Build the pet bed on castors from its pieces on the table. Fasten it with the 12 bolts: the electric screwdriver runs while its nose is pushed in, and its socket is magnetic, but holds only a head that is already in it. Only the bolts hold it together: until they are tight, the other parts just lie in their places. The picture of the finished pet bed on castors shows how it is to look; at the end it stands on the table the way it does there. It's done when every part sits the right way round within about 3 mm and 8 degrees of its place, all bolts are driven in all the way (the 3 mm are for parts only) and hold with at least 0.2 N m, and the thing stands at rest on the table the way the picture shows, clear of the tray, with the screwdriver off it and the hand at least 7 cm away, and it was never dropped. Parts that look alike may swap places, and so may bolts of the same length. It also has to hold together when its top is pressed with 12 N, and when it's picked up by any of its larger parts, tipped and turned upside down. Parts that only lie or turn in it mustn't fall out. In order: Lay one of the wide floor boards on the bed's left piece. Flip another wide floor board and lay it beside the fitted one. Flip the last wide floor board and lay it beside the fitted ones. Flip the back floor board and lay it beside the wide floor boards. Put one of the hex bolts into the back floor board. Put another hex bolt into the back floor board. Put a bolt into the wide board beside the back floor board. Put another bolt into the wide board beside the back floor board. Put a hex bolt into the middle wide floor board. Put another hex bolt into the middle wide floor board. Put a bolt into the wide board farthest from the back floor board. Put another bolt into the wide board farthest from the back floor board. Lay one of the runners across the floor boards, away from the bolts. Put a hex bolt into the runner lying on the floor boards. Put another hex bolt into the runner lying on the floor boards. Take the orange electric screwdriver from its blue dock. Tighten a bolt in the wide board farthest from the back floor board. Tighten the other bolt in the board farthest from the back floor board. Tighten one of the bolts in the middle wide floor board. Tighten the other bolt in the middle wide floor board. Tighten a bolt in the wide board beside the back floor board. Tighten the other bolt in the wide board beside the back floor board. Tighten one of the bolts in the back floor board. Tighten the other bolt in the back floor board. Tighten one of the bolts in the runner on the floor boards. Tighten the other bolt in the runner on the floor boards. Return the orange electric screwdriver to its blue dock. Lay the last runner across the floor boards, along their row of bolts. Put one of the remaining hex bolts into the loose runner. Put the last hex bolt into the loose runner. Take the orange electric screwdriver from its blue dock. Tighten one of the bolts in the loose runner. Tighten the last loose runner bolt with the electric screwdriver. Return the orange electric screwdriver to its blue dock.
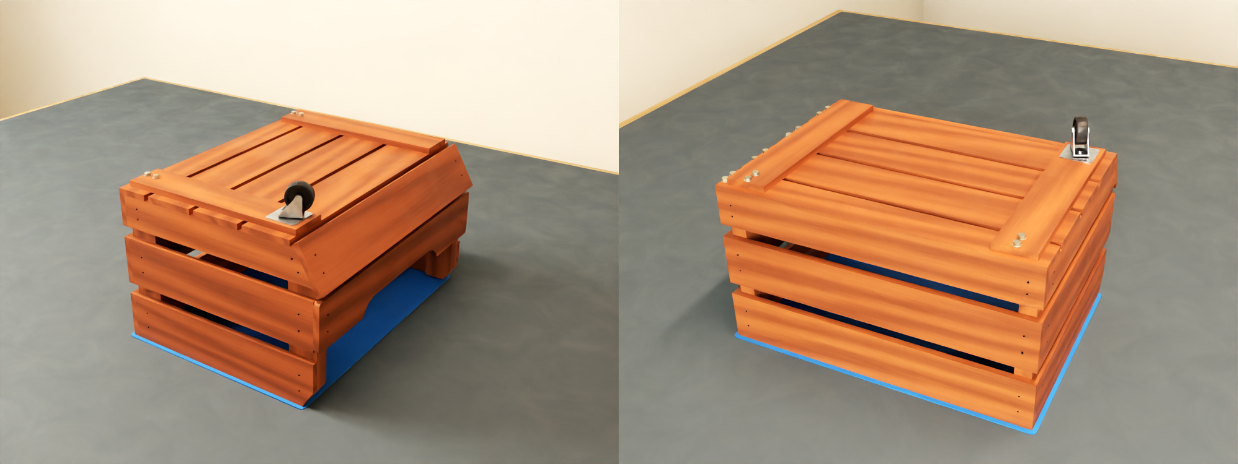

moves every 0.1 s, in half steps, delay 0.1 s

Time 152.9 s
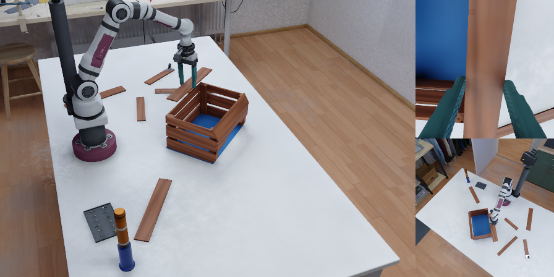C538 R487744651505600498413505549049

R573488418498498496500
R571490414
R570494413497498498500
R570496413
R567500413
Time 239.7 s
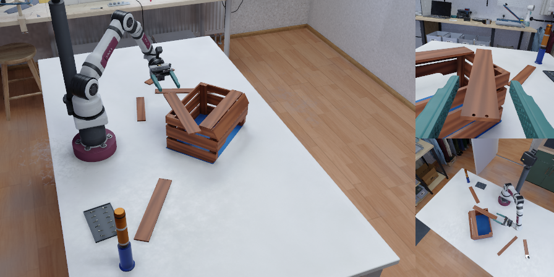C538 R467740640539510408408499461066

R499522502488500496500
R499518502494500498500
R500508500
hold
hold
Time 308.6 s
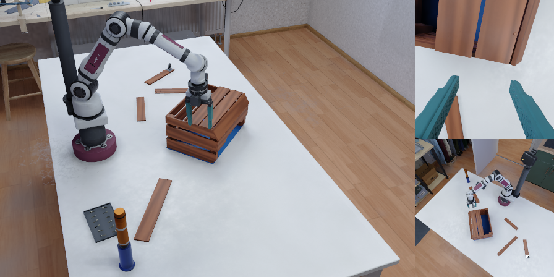C538 R497745575503600499594496466066

R458522402499496502500
R454526407499494502500
R449528410
R445532412498496503500
R443534414498496503500
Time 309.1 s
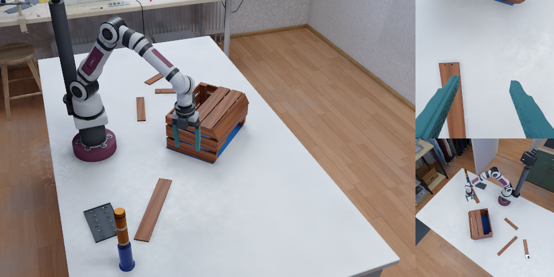C538 R485751552503600499595497469066

R442538418498494503500
R443542421499494502500
R440544424500494503500
R437548429499494504500
R439556436498494503500
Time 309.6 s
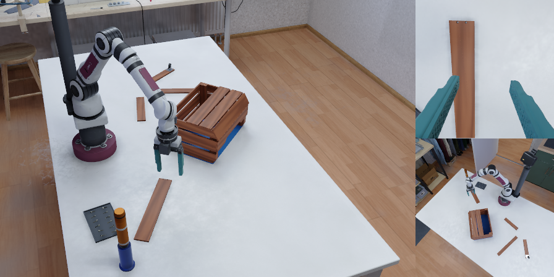C538 R472761533501600500596499474066

R441566445498494503500
R452576461498492503500
R464578474499492502500
R480564487499496502500
R491542493499498502500
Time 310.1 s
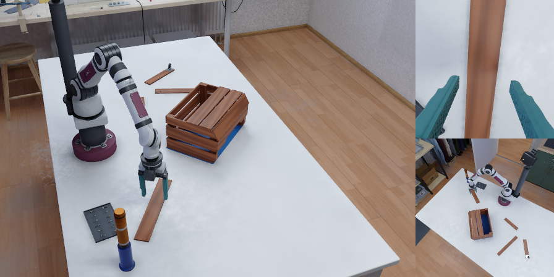C538 R460780522500600500598500480066

R500520497
R501508498
hold
hold
hold
hold
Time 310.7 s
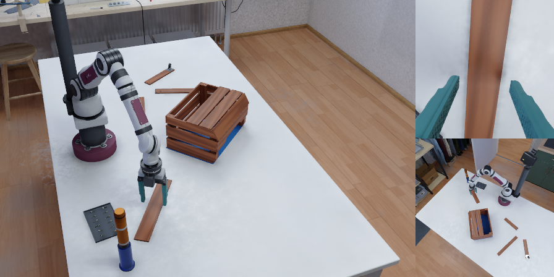C538 R460782522499600500598501480066

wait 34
R498508499
R498522499
R498528499
R498526499
R498516499
R500512500
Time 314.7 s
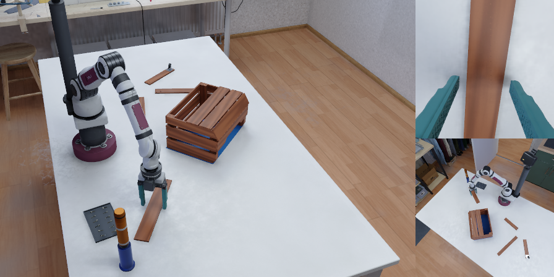C538 R460787521499600500598501480066

R500506500
R500504500
R500502500500500500460
R500500500500500500460
R500500500500500500460
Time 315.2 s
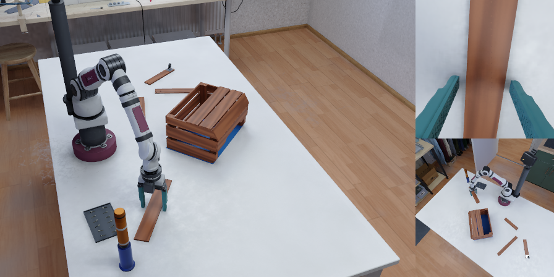C538 R460789521499600500598501480063

R500500500500500500460
R500500500500500500490
R500496500500500500490
R500490500500500500490
R500484500
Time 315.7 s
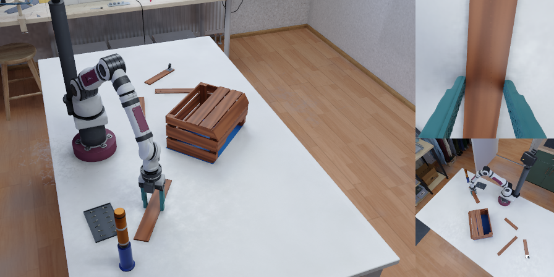C538 R460788521499600500598501480049

R500482500
R499486502
hold
hold
hold
